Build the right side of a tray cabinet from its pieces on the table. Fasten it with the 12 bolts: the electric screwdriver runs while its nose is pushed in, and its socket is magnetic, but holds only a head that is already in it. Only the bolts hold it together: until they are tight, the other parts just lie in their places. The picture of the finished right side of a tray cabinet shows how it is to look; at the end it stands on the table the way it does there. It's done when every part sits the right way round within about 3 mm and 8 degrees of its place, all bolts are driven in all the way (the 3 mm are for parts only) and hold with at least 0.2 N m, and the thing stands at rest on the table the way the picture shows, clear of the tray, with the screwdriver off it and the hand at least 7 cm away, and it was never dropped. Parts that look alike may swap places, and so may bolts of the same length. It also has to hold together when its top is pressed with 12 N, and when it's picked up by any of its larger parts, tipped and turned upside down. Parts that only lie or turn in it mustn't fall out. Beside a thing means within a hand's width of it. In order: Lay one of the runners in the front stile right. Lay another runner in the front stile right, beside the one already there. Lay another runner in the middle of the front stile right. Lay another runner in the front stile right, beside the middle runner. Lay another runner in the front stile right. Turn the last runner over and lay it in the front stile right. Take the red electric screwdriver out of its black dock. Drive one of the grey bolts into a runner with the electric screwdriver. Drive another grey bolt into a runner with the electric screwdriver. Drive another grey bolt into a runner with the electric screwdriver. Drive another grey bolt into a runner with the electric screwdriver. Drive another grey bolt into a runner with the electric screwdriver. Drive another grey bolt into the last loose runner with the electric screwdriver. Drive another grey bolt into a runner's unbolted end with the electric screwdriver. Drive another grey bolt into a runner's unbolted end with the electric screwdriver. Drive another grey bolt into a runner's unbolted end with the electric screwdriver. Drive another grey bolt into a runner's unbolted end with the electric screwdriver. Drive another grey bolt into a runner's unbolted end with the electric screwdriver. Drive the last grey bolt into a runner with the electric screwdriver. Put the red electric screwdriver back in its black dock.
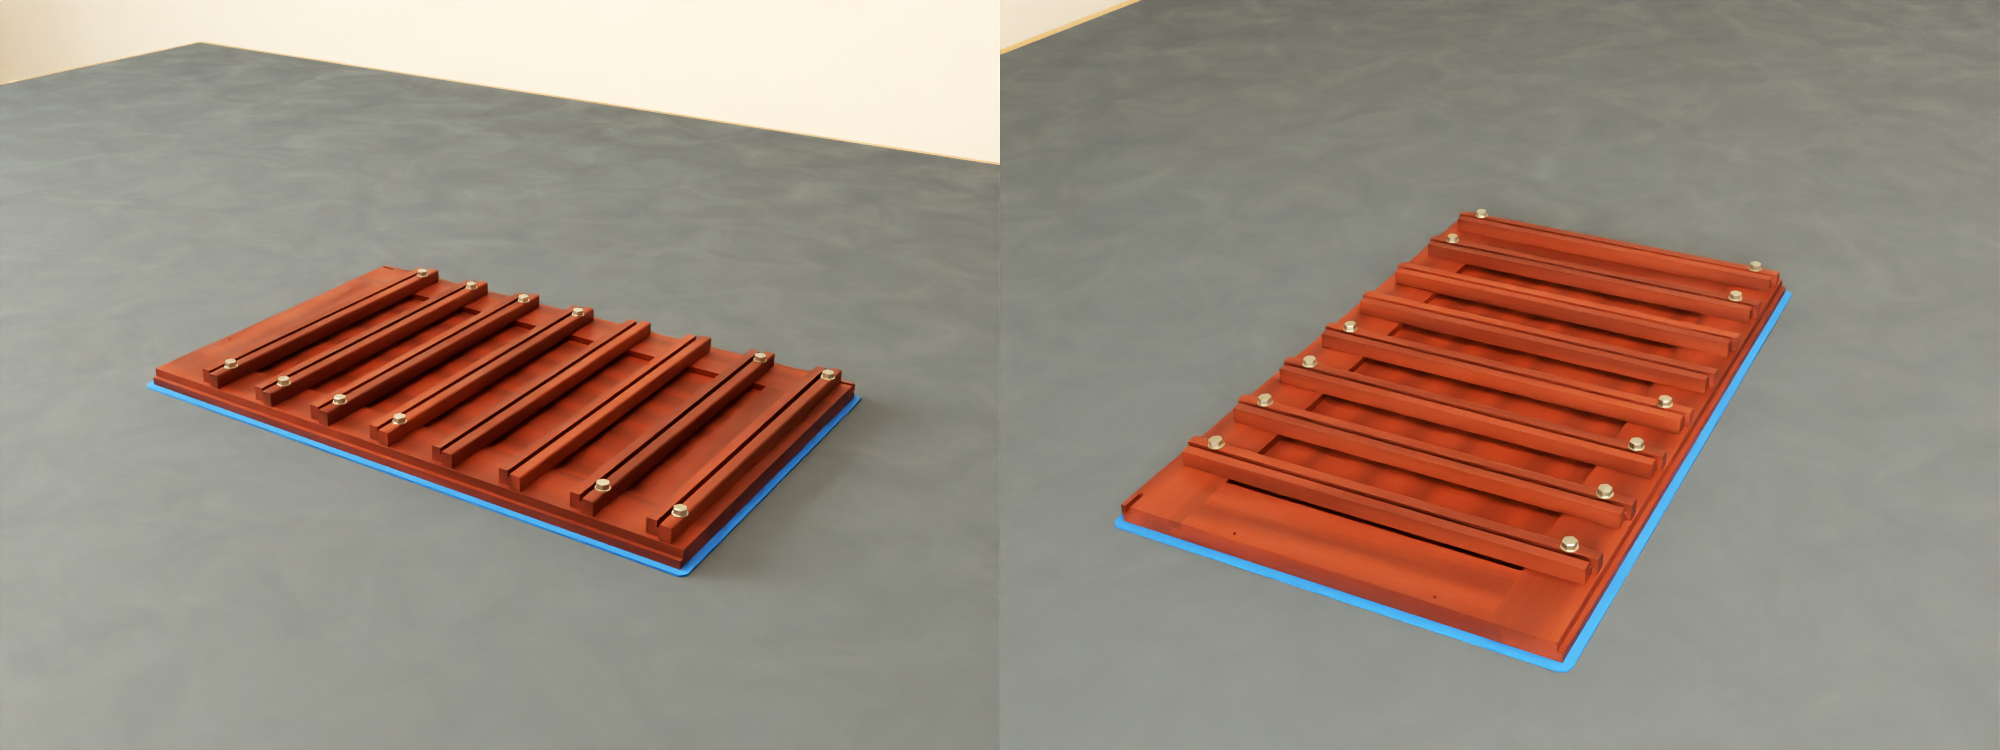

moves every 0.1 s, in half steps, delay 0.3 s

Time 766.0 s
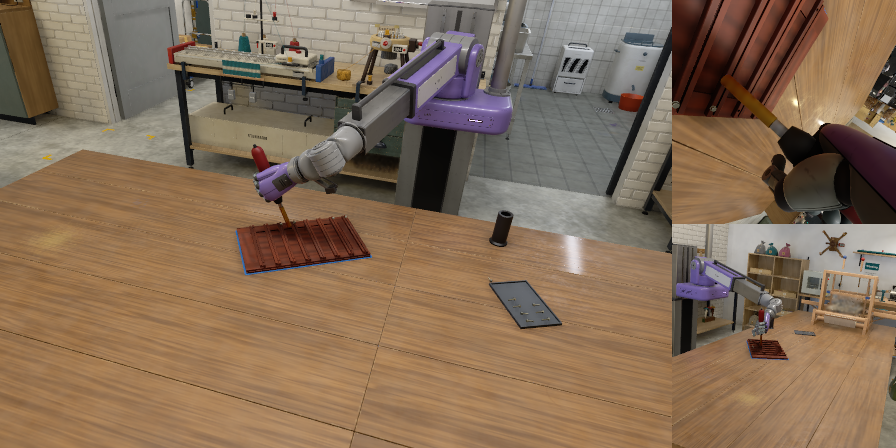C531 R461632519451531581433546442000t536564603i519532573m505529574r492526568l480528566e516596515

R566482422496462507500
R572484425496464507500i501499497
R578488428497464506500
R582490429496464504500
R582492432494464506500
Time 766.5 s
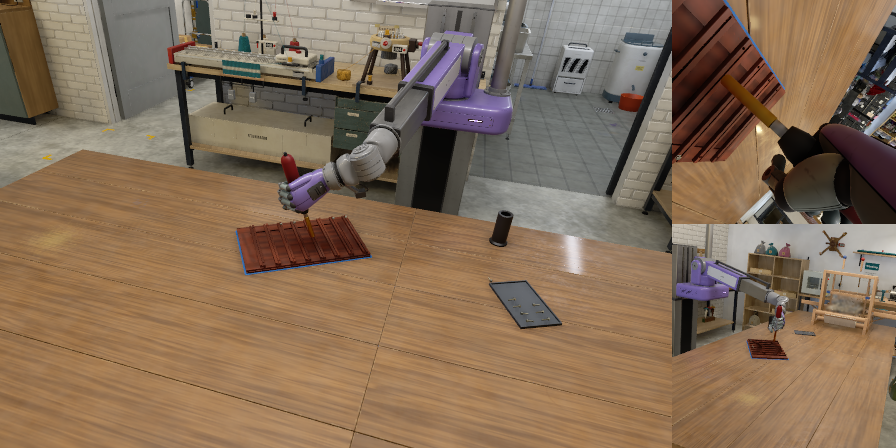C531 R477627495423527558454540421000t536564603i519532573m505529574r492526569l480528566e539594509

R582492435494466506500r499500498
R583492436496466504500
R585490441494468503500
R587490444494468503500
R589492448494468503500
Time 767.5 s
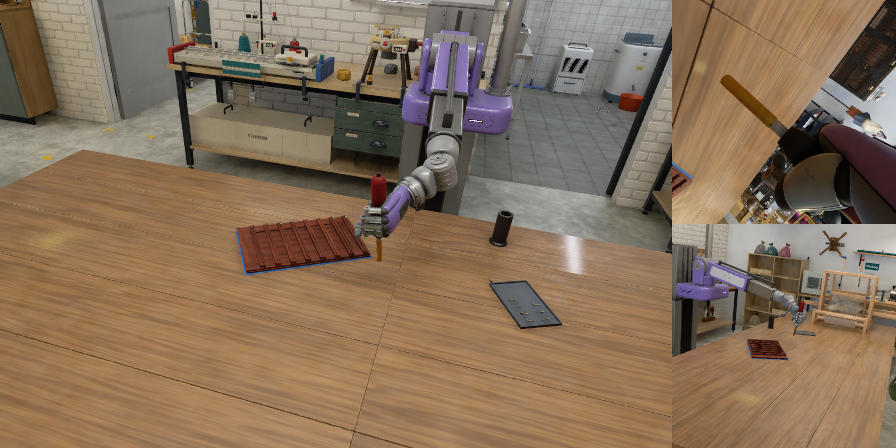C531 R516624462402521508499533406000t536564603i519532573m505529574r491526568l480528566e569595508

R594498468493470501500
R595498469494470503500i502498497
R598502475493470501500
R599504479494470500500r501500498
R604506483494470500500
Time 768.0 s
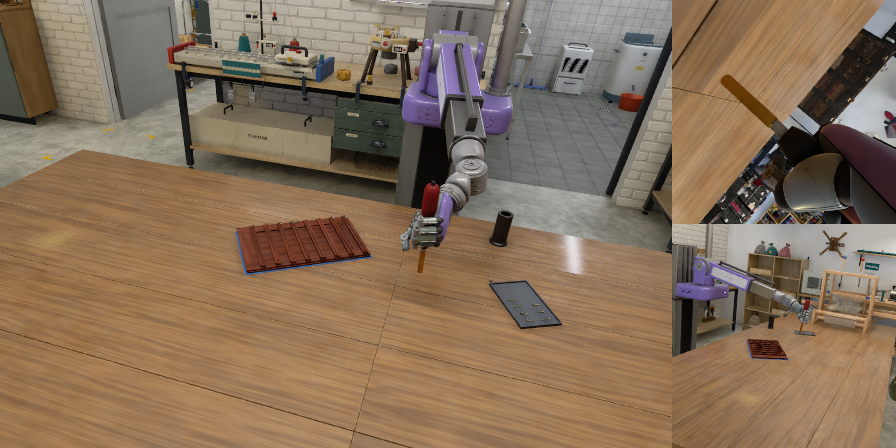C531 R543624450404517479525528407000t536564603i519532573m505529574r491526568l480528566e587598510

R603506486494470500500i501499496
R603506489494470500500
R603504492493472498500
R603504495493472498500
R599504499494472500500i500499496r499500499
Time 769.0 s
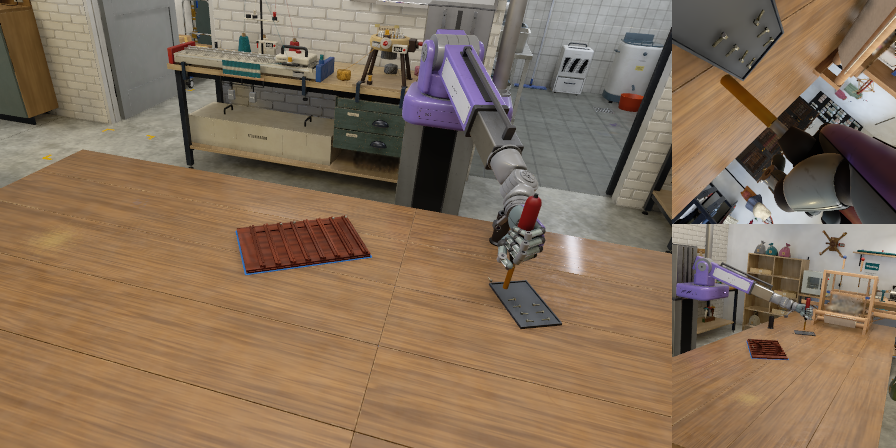C531 R594627441424510436565521427000t536564603i519531573m505529574r492526568l480528566e612605517

R501516504
hold
R497500503501498499500r500500498
hold
R497496503501500499500
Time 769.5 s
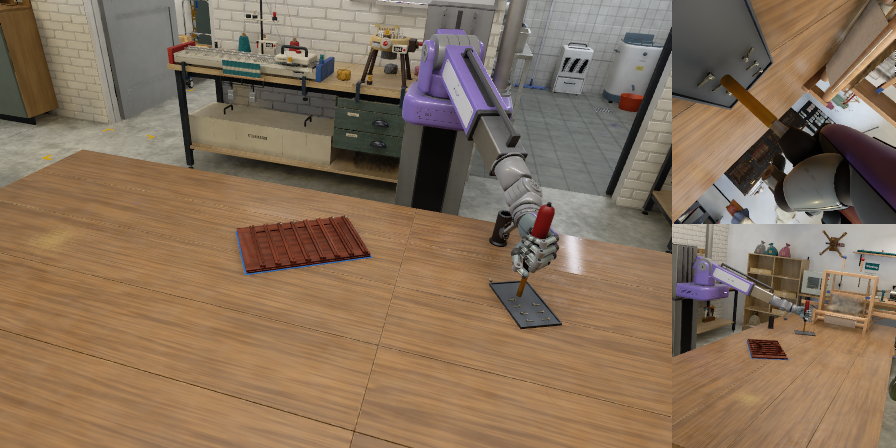C531 R600632441428509432569520430000t536564603i519532573m505529574r491526568l480528566e613610518

Ri501499497
R499496501
Rr500501498
hold
hold
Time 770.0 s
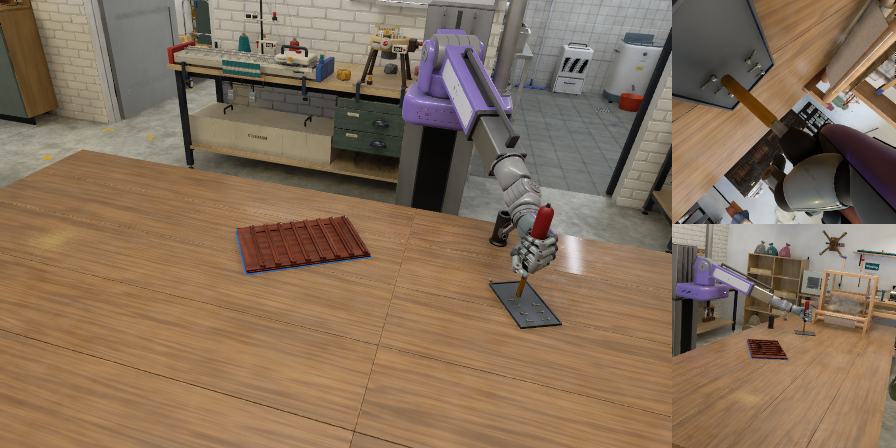C531 R600633441428510431569520430000t536564603i519532573m505529574r492526568l480528566e613609518

hold
hold
Rr500500499
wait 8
R494500503501498499500r500499498
R489502503
R489506503501498499500
R494508503
R499508501
R499504501500502500500
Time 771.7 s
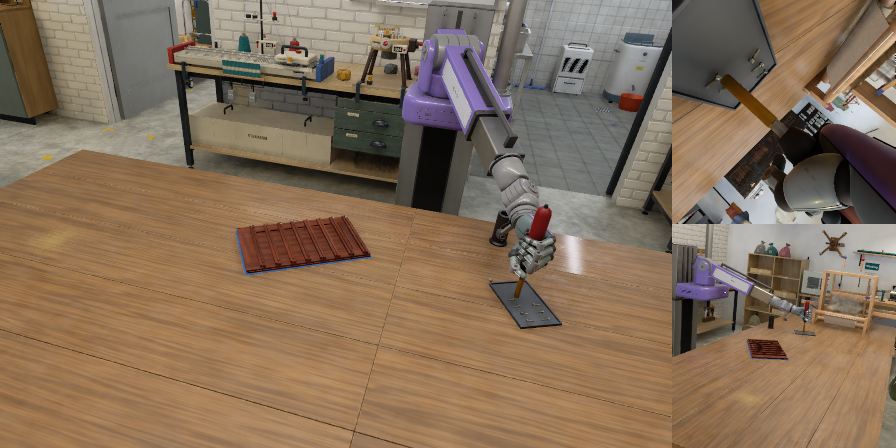C531 R598633441429510431570520431000t536564603i519532573m505529574r492526568l480528566e612610518

R496500501500512500500r500500499
R494498503500522500500i501498497
R493498504500530500500
R490498507500532500500
R491498508500534500500
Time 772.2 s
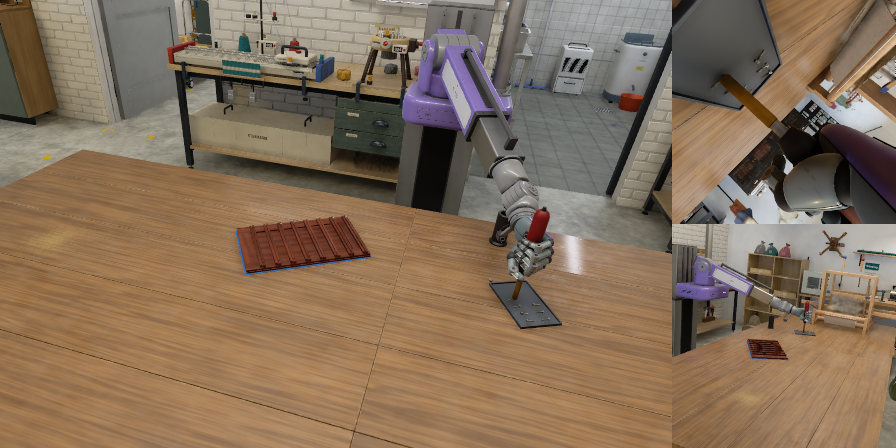C531 R597635441424511436565520427000t536564603i519531574m505529574r492526568l480528566e614611517

R491498508500532500500
R493498510500534500500r500501499
R493498510500534500500i500499496
R493498510500534500500
R496498510500534500500
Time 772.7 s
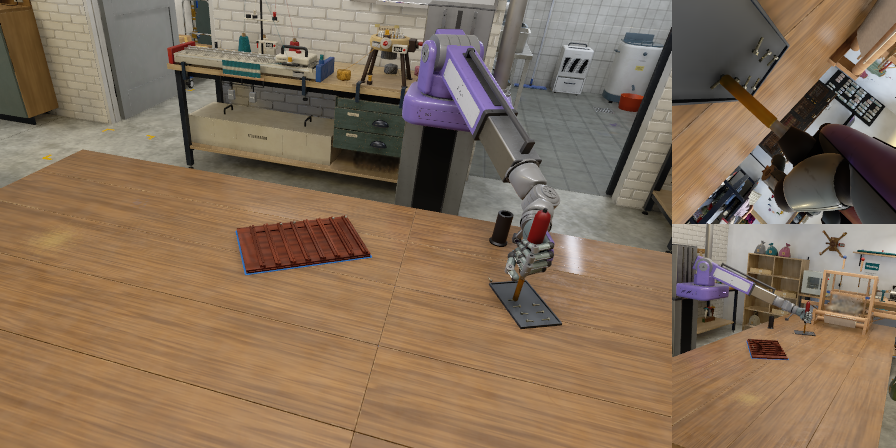C531 R595635443411511456546520413000t536564603i519531574m505529574r492526568l480528566e621611513

R496498513500534500500i501500497
R494498511499534501500
R494500511499534501500
R496500510501532501500
R496500510501532501500
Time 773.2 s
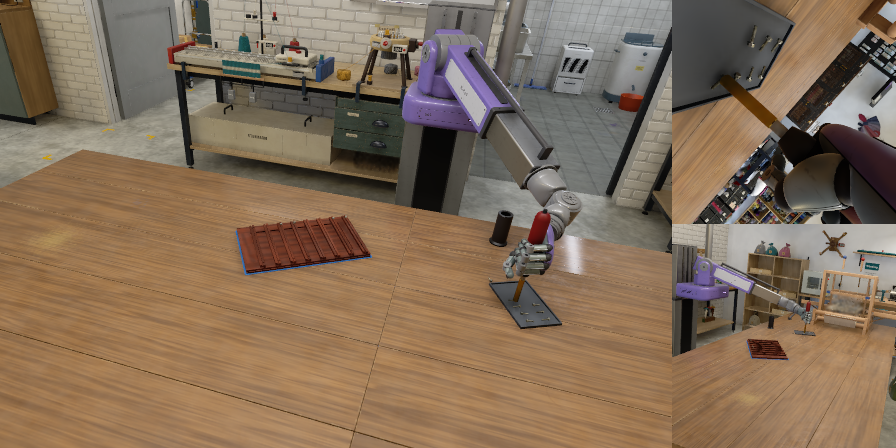C531 R593635447402511485517520404000t536564603i519531573m505529574r492526569l480528566e631611504

R494500511500534500500r499500498
R494500511499534501500
R497500511500534503500
R498500510500534503500r500499498
R501500510501534501500
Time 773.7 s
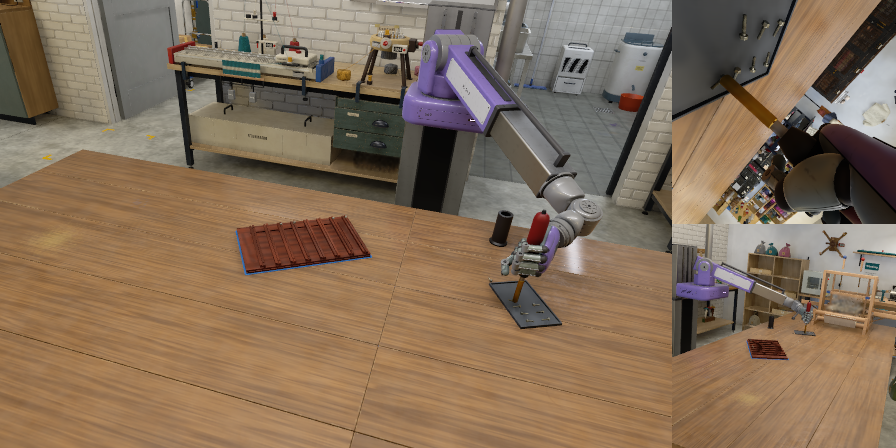C531 R592635451401512512491520403000t536564603i519532573m505529574r491526568l480528566e637612494

R501500510500534503500
R500500511500532503500
R495500518499522501500
R488500525500512500500
R485498531
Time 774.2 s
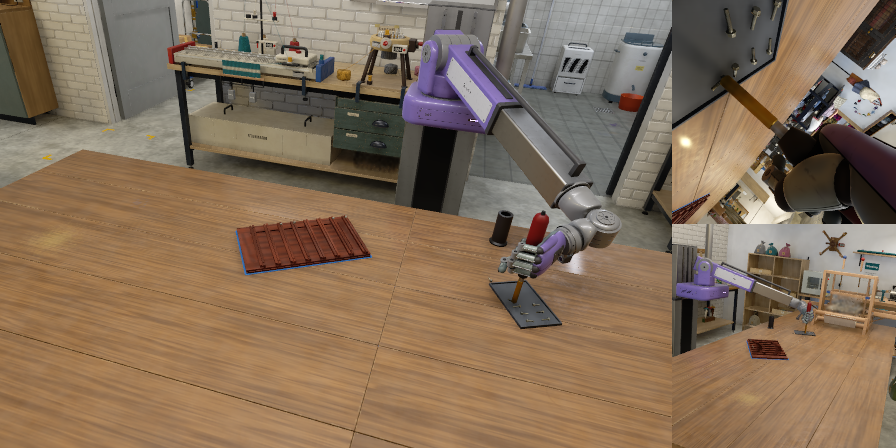C531 R593635454407511536467521408000t536564603i519532573m505529574r491526568l480528566e640612485

R485498534r501500499
R484498535500500503500
R482498534
R483498528i502499497
R488500522l502501485
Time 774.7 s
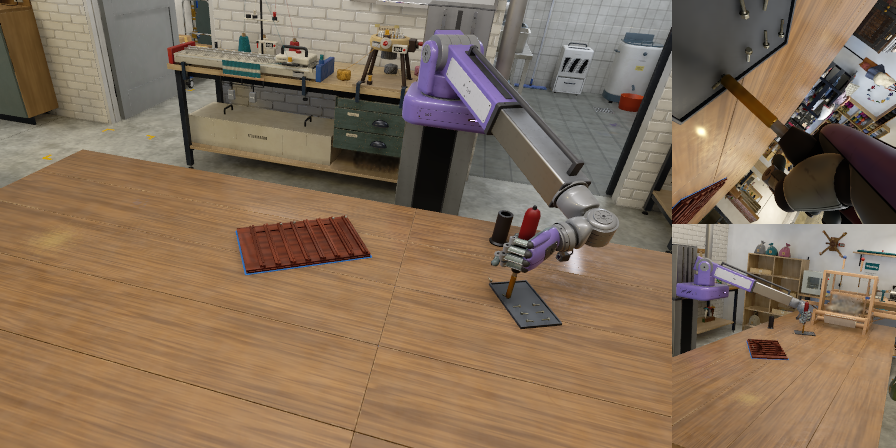C531 R590635461410511543460520411000t536564603i519532573m505529574r492526568l480528566e638612487

R491500520r500501499
R494498517
R494498514
R496500513i501499497r499500499
R497496508
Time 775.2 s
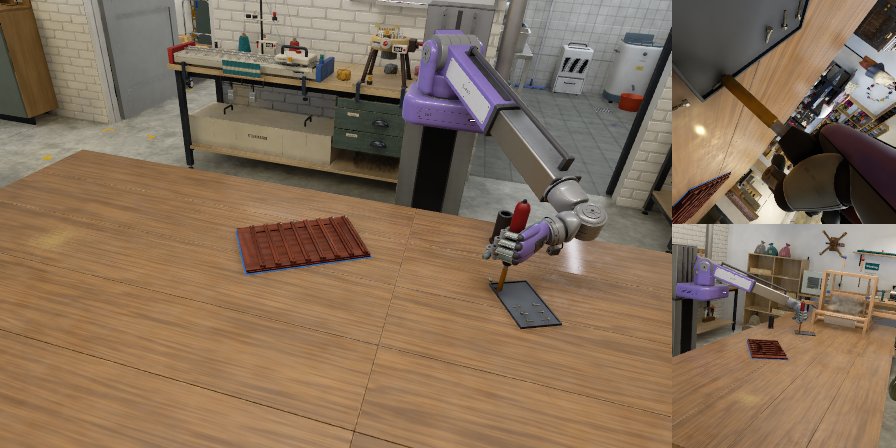C531 R588635466410511543460520411000t536564603i520532574m505529574r492526568l480528566e636612493

R497492503
R499488499i500499496
R500484497
R501486499
Rl503501485
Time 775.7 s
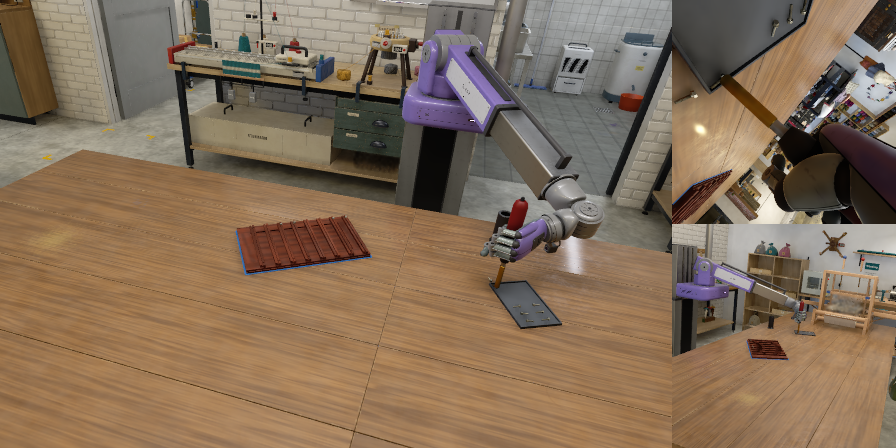C531 R587634468410510543460520411000t536564603i520531574m505529574r491526568l480528566e636612494

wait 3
Rl502501485
Rr500499498
hold
hold
Ri501499497
hold
hold
Rl502501486
Rr501500499
R499496501499500499500
hold
R499500504
R497504506
R497506506r499500498
R496508504
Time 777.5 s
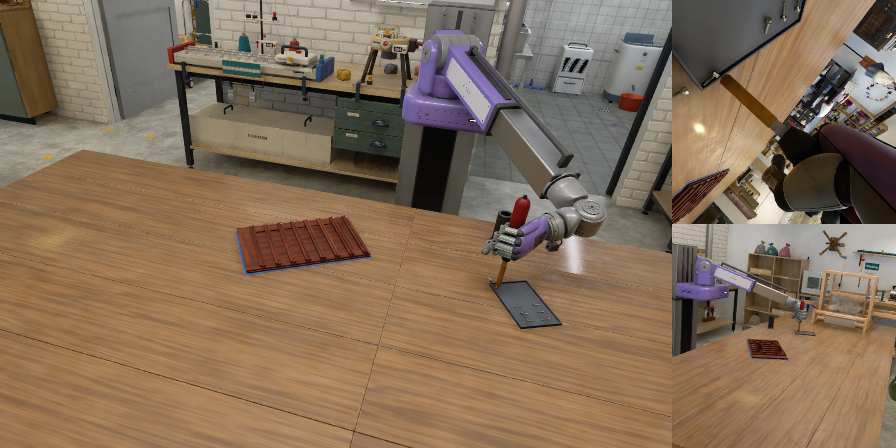C531 R588633467410510543460520411000t536564603i519531574m505529574r492526568l480528566e636611493

R497506503
R499502501
R500500497r500501499
R502500493
R504498487
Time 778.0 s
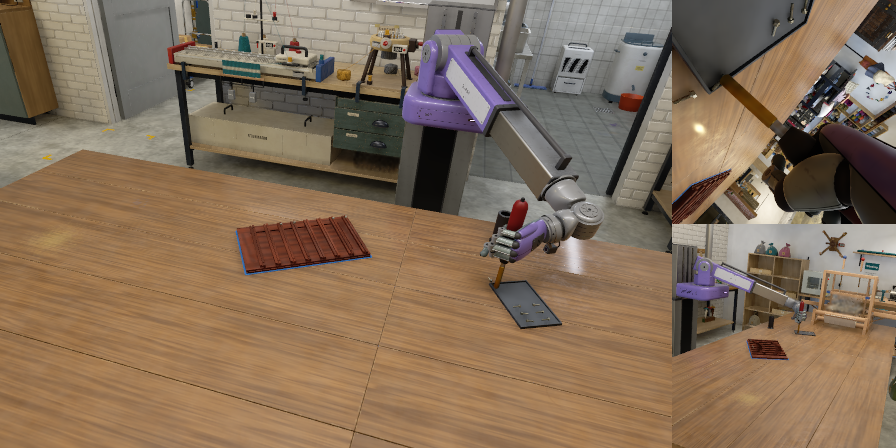C531 R587635467410510543460520411000t536564603i519531574m505529574r492526568l480528566e636612494

R507498482
R509498475500498500500
R510498470500496500500
R508498473497488500500r500500498
R503496483497478500500
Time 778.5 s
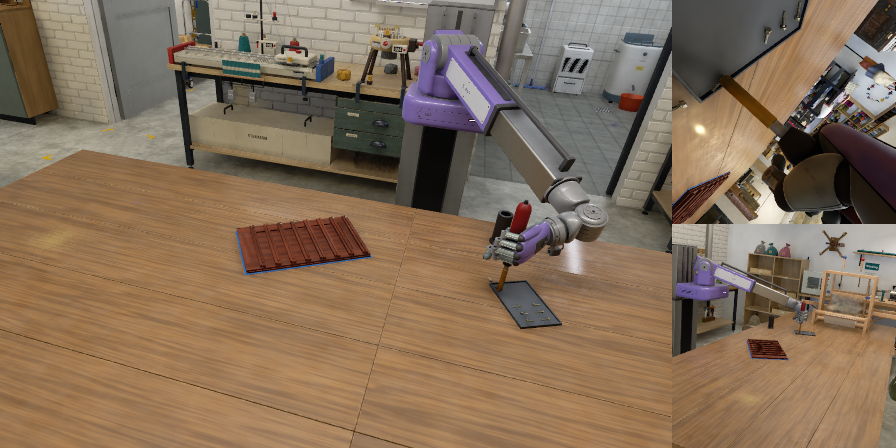C531 R589635464410511543460520411000t536564603i519531574m505529574r492526568l480528566e637612491

R497496494500476500500
R494498506500478500500
R491498514500486500500
R487500521r500499498
R485500522
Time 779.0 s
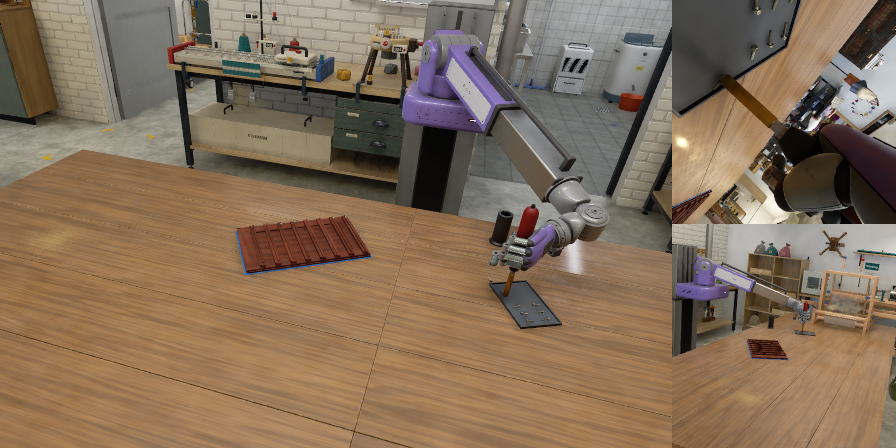C531 R589635459405510529474520406000t536564603i519531574m505529574r492526568l480528566e637612493

R488500520
R491500520500502500500
R493500515500504500500r500500499
R494500514
R494498511
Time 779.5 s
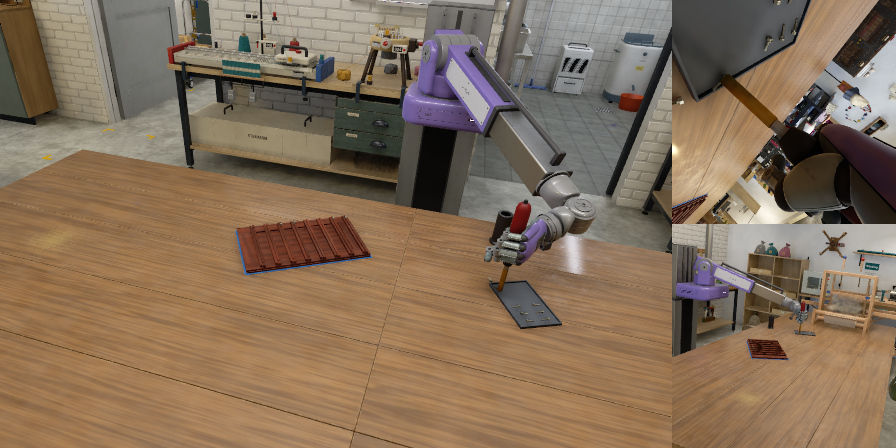C531 R587635463404511526476520405000t536564603i519531574m505529574r492526568l480528566e634612499

R496496507501502501500
R497492503
R497488497
R497484494
R500486494
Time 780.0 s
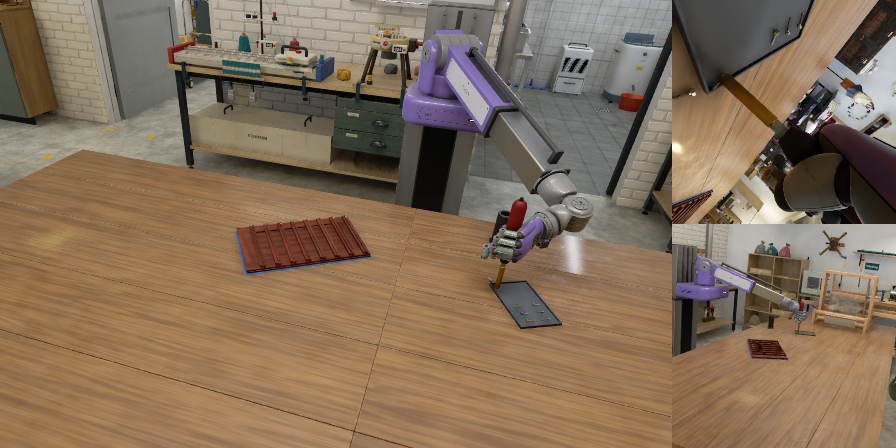C531 R586634465405511528474520405000t536564603i519531574m505529574r492526568l480528566e634611500

hold
hold
R497496503
hold
hold
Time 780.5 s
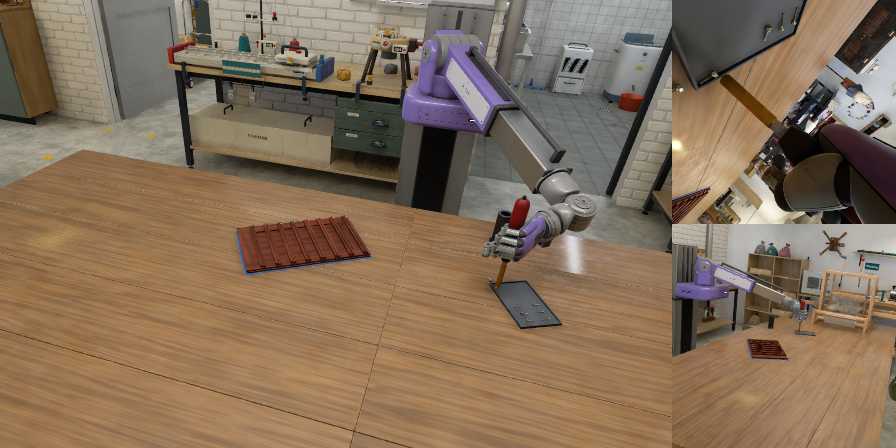C531 R586633464405510528474520406000t536564603i519531574m505529574r492526568l480528566e634610499

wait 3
R499496501499500499500r499501499
Rl503502487
hold
hold
Rr500500498l502501486
hold
R501498499499492499500r500499498
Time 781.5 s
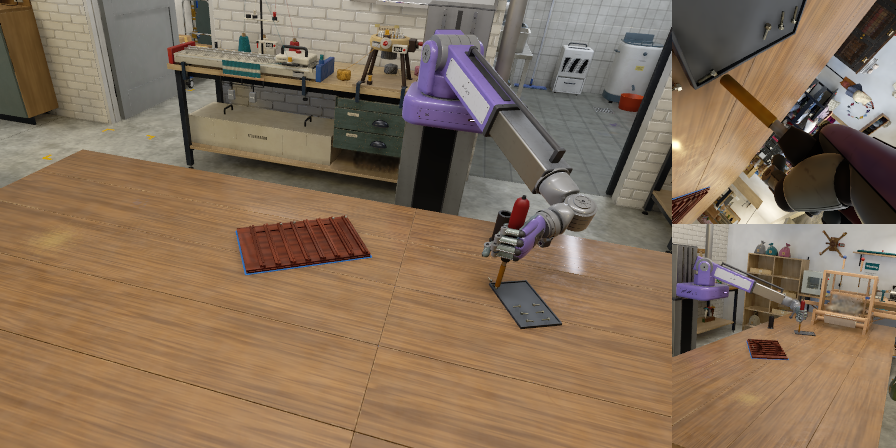C531 R586632464405510528474520405000t536564603i519531574m505529574r491527569l480528566e634610499

R503498492499480499500
R506498486499470499500
R506498483499462499500
R506498483499460499500
R506498483500460497500
R507500485500462497500
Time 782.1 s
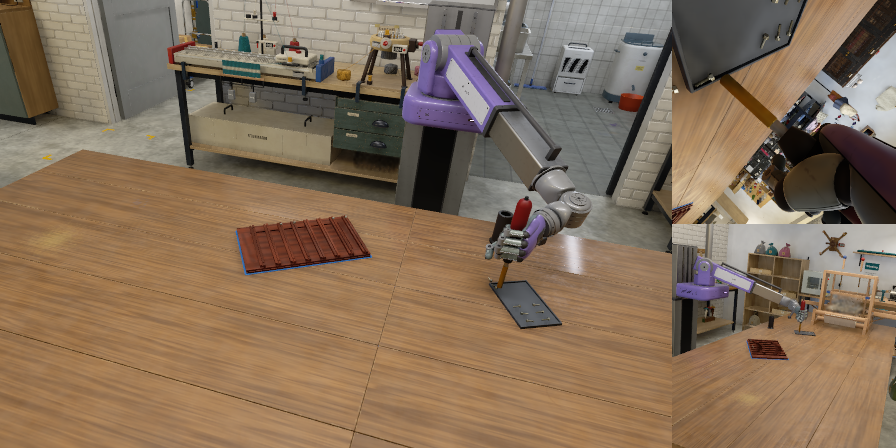C531 R587633460401510511491519402000t536564603i519531574m505529574r491526568l480528566e632610505

R504504487499466499500l502501486
R504508493499478499500
R501512499
R500510500
hold
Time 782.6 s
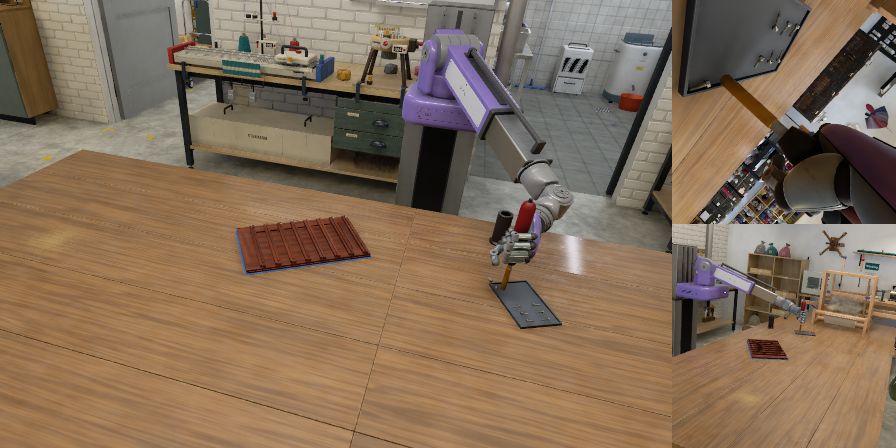C531 R589634456402510483518519404000t536564603i519531574m505529574r491526568l480528566e627611513

R497498503
R497498503l501501486
hold
Rr501500498
hold
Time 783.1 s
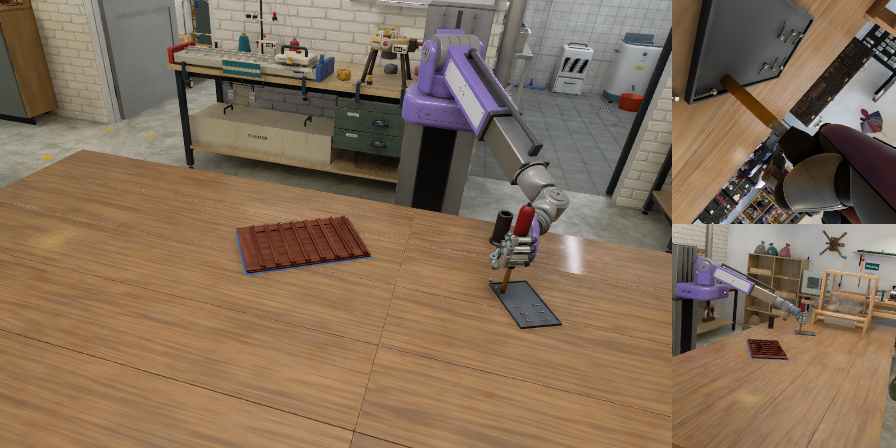C531 R589636455402510482519519404000t536564603i519531574m505529574r491526568l480528566e626612513

Rl502501486
hold
Rr500500498
Rl502501486
hold
R497494503r499500498
R496492504
R494490506
R493492507
R491494511
R491494511
R494494508501500499500
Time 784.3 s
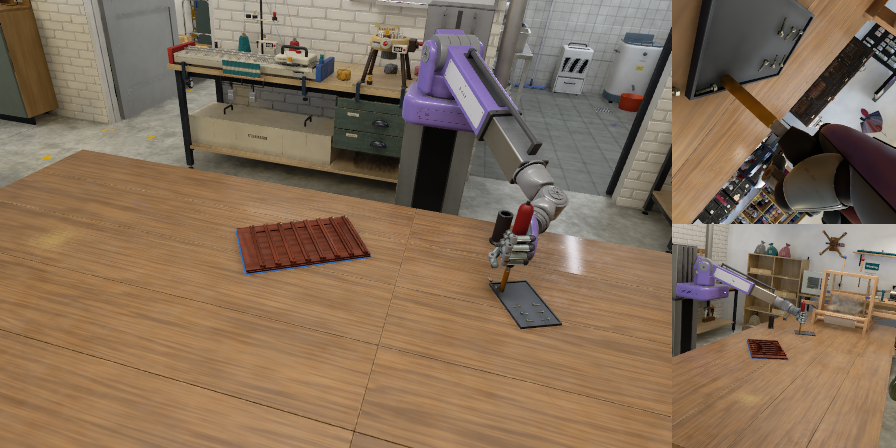C531 R588635456402510482519519404000t536564603i519531574m505529574r491526568l480528566e626612514

R497492506
R496490507
R494486508i501500496
R493486510
R493488513
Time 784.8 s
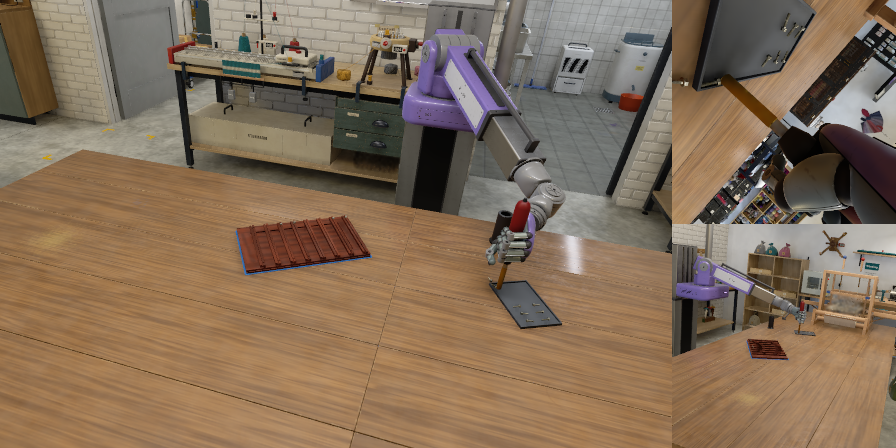C531 R587634457402510482519520404000t536564603i519531574m505529574r491526568l480528566e625611515

R493492515
R493494515r500499499
R494496511i501499497
R496496504
R499494501
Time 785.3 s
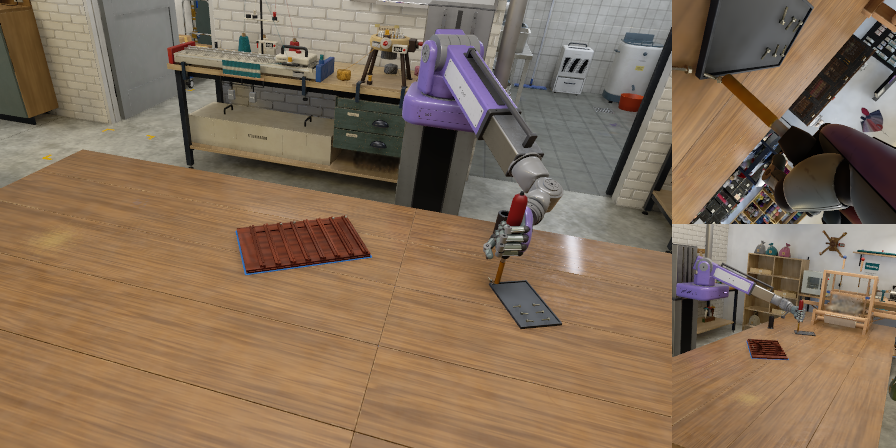C531 R586632460402511482519519404000t536564602i519532573m505529574r491526568l480528566e623609517

R497490500
R496488501r500500498
R491490503i501498497
hold
hold
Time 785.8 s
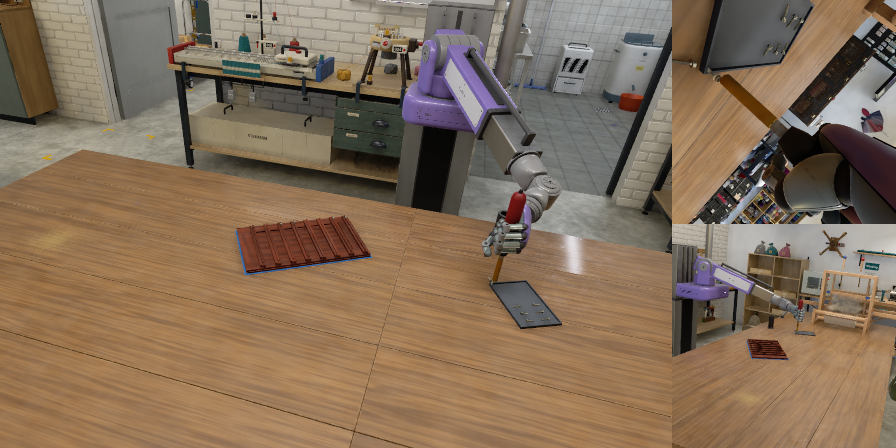C531 R585631460402510482519520404000t536564602i519532573m505529574r492526568l480528566e623607518

hold
hold
Ri501499496r500501499
Rl503501485
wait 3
Rl502501486
Rr500500498
hold
R500498500500490500500
R503498497500480500500r500499498
R506500494500470497500
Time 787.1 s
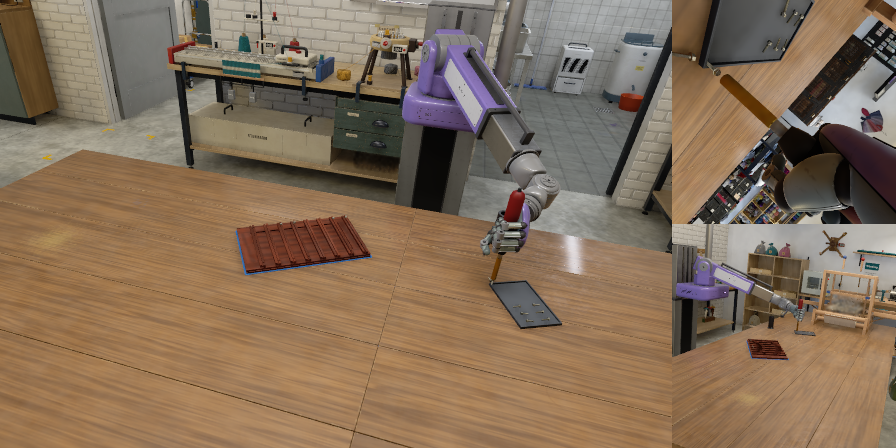C531 R584630461402510482519520404000t536564603i519531574m505529574r492526568l480528566e622607519

R506500492500464497500
R504498493500464497500l501501486
R506496494499468499500i501500496
R503496497499478499500
Rr499500499l502501486
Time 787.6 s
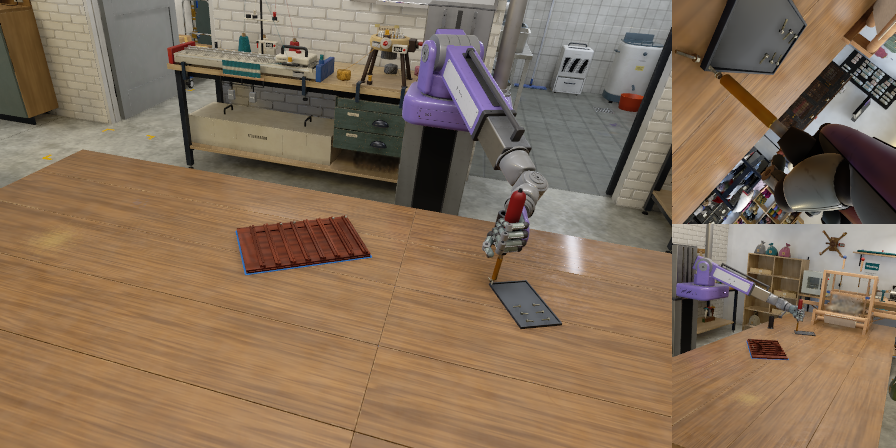C531 R586631458409510460541520411000t536564603i519531574m505529574r492526568l480528566e616607525

R499496501501496499500
hold
hold
Ri500499497
hold
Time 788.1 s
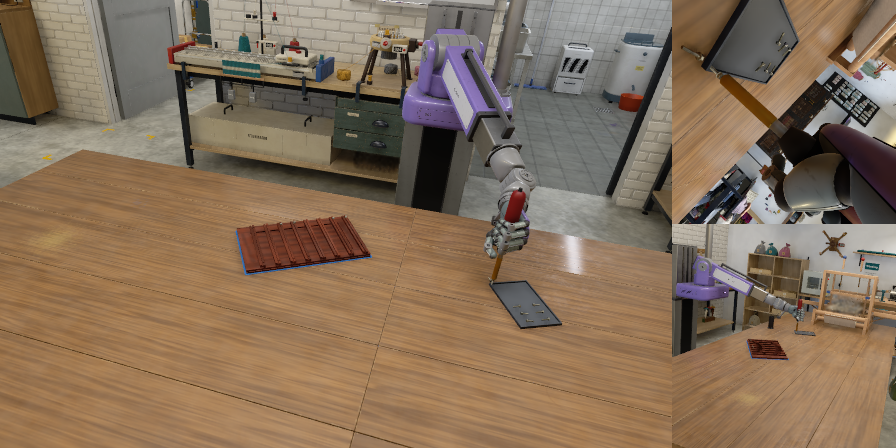C531 R587630457413510451550520416000t536564603i519532573m505529574r491526568l480528566e612607527

hold
hold
Rr500500498
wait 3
R499498501i501499497
hold
R499500501
R497500503
R497502503r501500499
hold
R500502503
Ri501498497
R500502503
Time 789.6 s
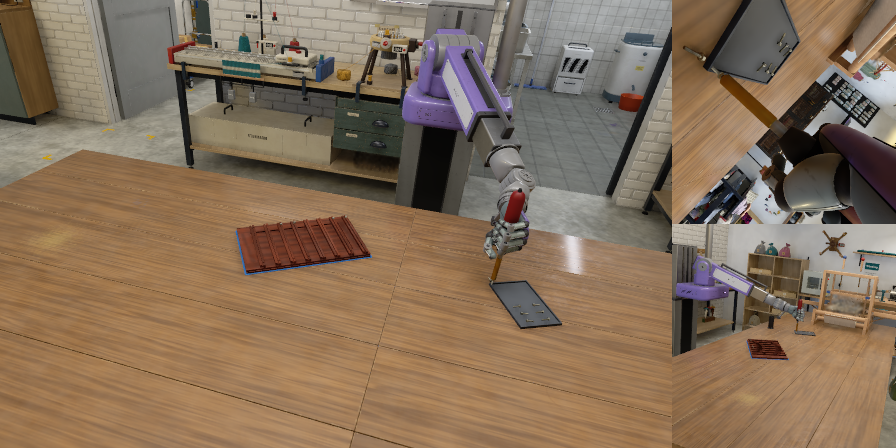C531 R587631457413510451550520416000t536564603i519532574m505529574r492526568l480528566e612608527

R497502503r499500498
hold
hold
R499500501i501499496
hold
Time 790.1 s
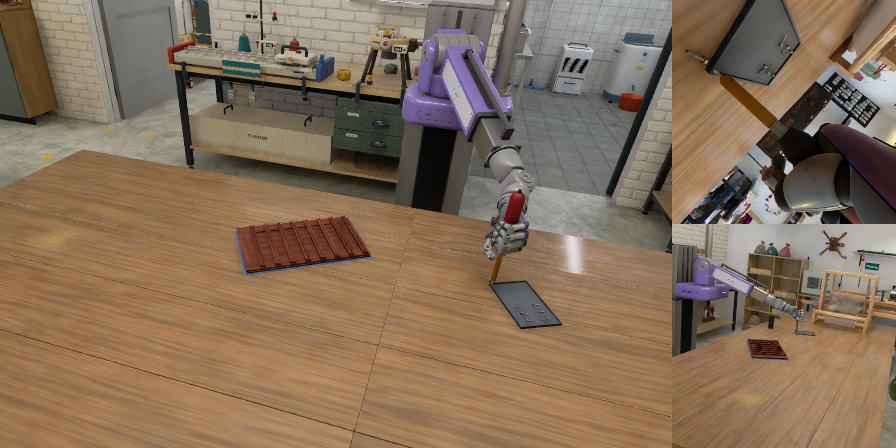C531 R587632457413510451550520416000t536564603i519531574m505529574r492526568l480528566e612608527

hold
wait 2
Rr500501499
hold
Ri501500496
Rl503501486
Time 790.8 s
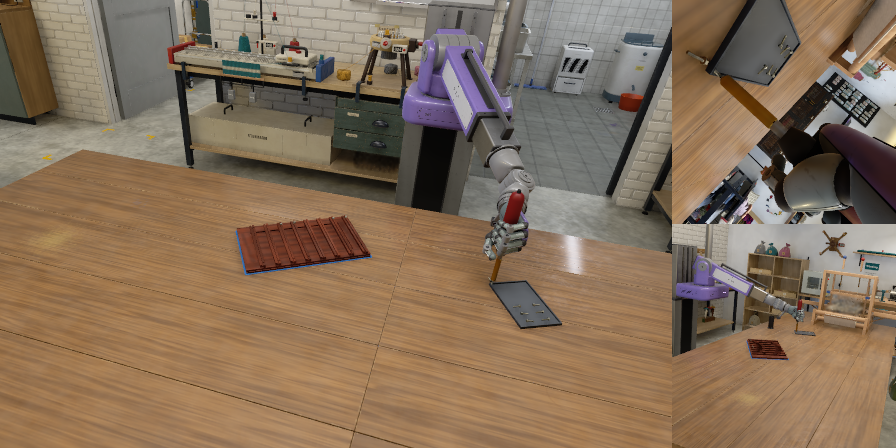C531 R587632457413511451550520416000t536564603i519531574m505529574r491526568l480528566e612608527

hold
Rr500500498
R499498501
R499492501
R497486500r500499498
R496486496l502501486
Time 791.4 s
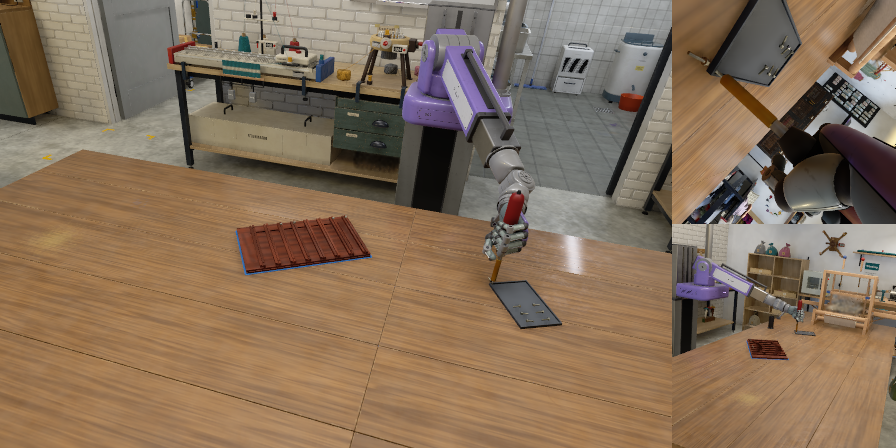C531 R587632457413510451550520416000t536564603i519532573m505529574r492527568l480528566e612608527

R494488494
Ri501499497
hold
hold
hold
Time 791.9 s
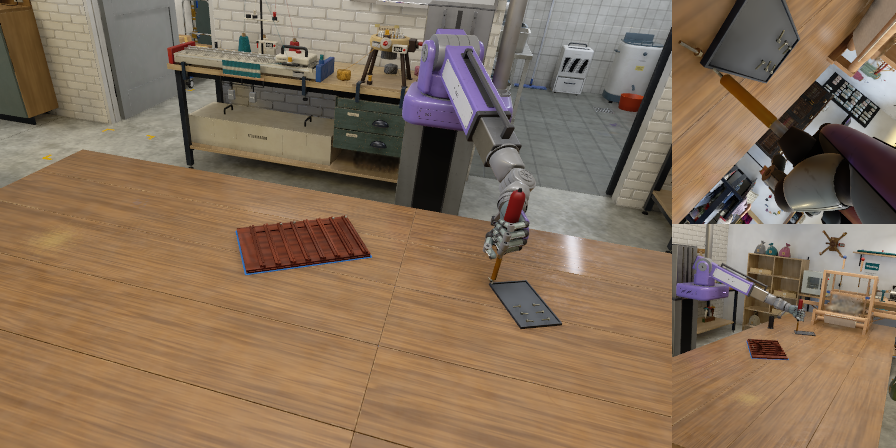C531 R586630456413510451550520416000t536564603i519532573m505529574r492526568l480528566e612607526

hold
hold
hold
Rr500500499
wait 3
R497494503l501501486
R497486503
R483478503501506499500
R460472502501512499500
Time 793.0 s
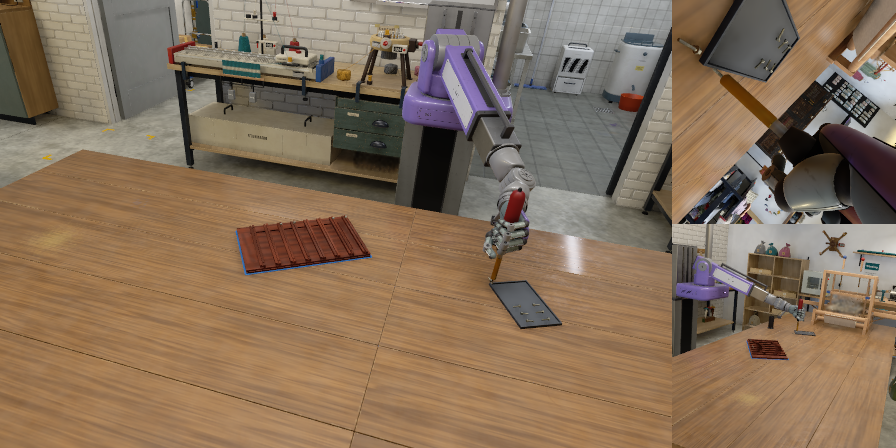C531 R586630456413510451550520416000t536564603i519532574m505529574r492526568l480528566e612607526

R433474503499520499500l502501486
R411478505499524499500
R397482508500528500500i501498496
R395486512501530499500
R399486514501532499500
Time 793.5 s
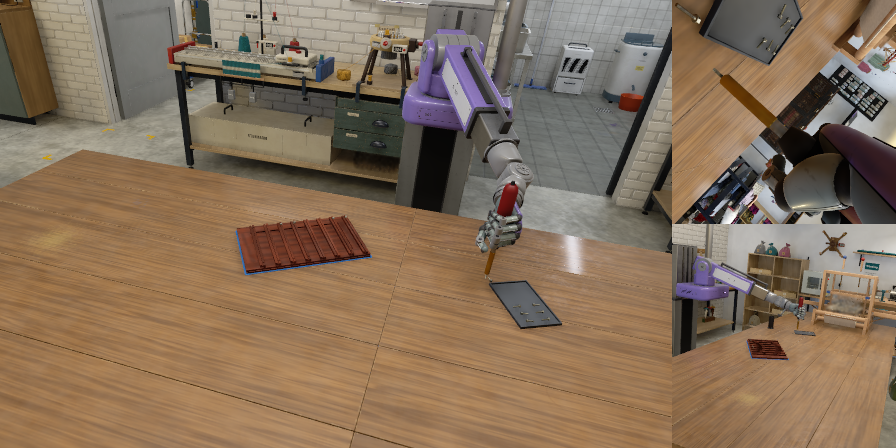C531 R577625456409510459542520411000t536564603i519532574m505529574r492526568l480528566e606602524

R402482517500532500500
R401480518500532500500
R398484521499532499500
R395488524499532499500r500500498
R395492529500532500500
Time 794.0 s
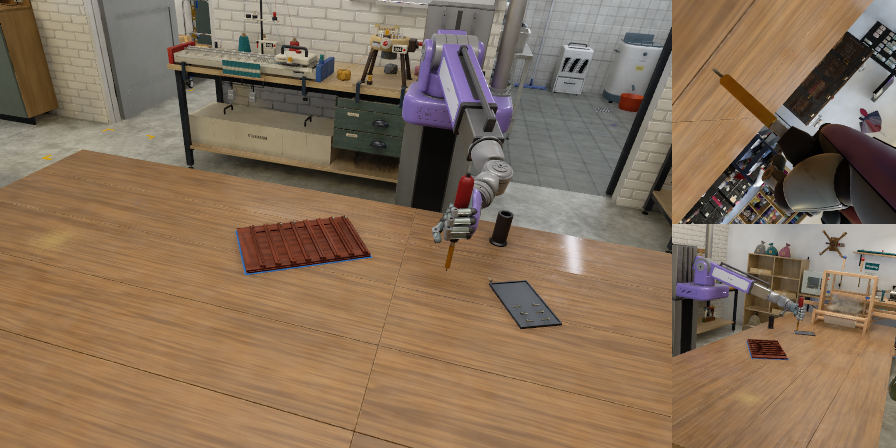C531 R551622460402510484518520404000t536564603i519531574m505529574r492526568l480528566e594600518

R396492533500534500500i501499497
R402492536500534500500
R403490538500534500500
R403490541500532500500l502501486
R403492546499534499500
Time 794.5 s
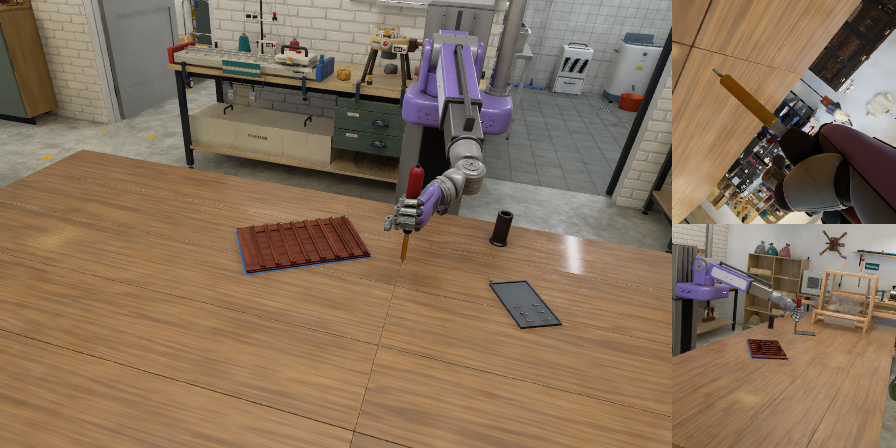C531 R525620468401510511491520402000t536564603i519531574m505529574r492526568l480528566e578599512

R401496551499534499500i501500496
R406498555500534500500
R410498559500532500500
R415496562500534500500
R418496562499534499500r499499498
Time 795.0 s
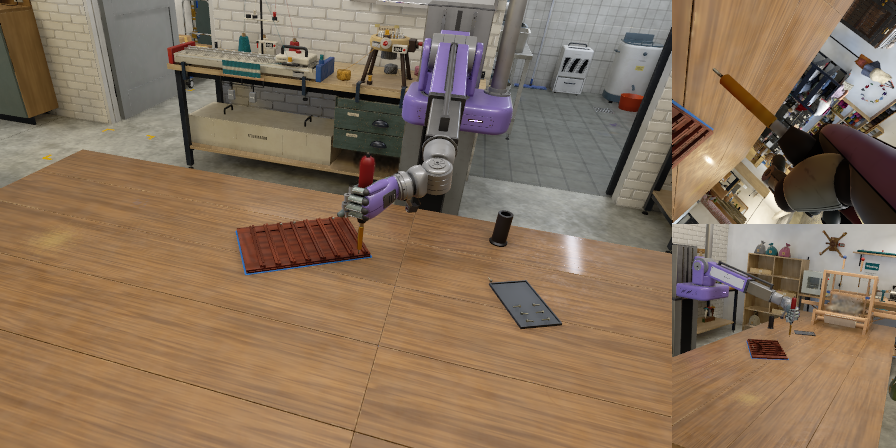C531 R501619480408510538464519409000t536564603i519531573m505529574r492526568l480528566e561598509

R420496564500534500500
R421498571500536500500i501499497
R422500575500536500500
R425502578499536499500
R426506579499536499500
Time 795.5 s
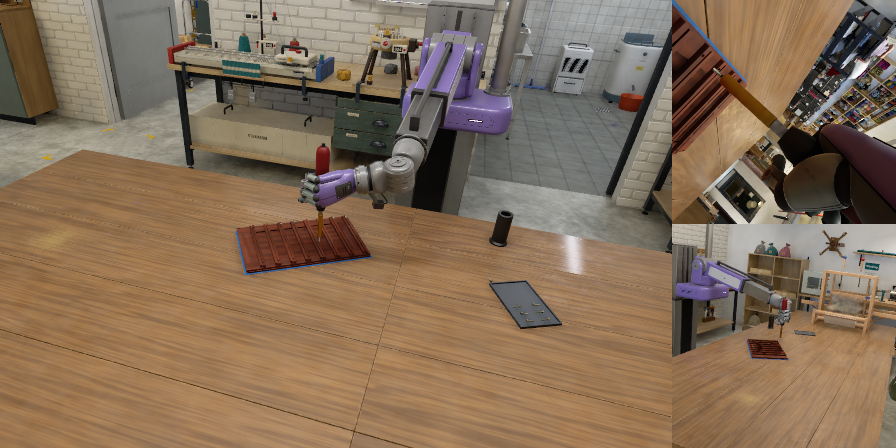C531 R481619496423509563440520423000t536564603i519532573m505529574r491526568l480528566e543599508

R432510579499538501500
R435514579499536501500r500500499
R439516575500534500500
R452518560500526500500
R470520538500516500500
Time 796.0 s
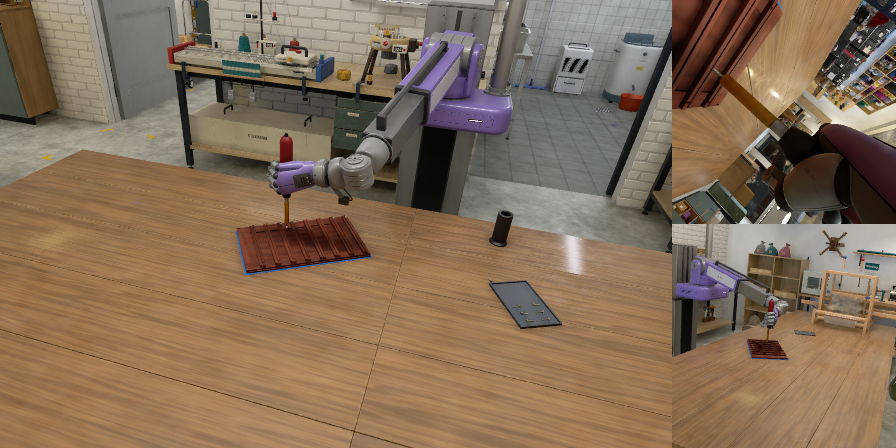C531 R464621516446509584419519445000t536564603i519532574m505529574r491526568l480528566e523601511

R487518518499508499500
R496516507
hold
R500502500
R501498501497500500500r501501498
